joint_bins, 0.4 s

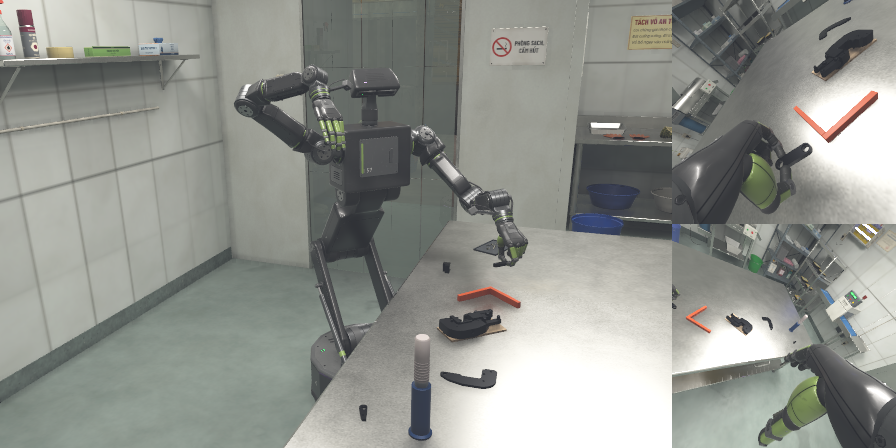R joints 5 126 30 111 -64 73 -144, 387 -305 472, 0 0 -100, 100 0 0, 96, tips 15 -12 123, 21 106 124, 4 106 125, -13 107 122, -28 104 102. L joints 42 22 -29 80 27 -71 17, 627 191 71, 3 -3 -100, -99 12 -3, 4, tips 18 -33 106, 19 -59 108, 7 -45 63, -10 -43 56, -22 -41 51. Torso joints 394. Base. Camera 1967 -966 749, -88 37 -30, 39 92 -2

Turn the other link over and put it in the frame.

128 128 128 128 128 128 128 255 128 128 128 128 128 128 128 128 128 128 128 128 128 128 128 148 109 125 90 115 137 136 0 128 128 128 128 128 128 128 128 128 128 128 128 128 128 128 128 128 128 128
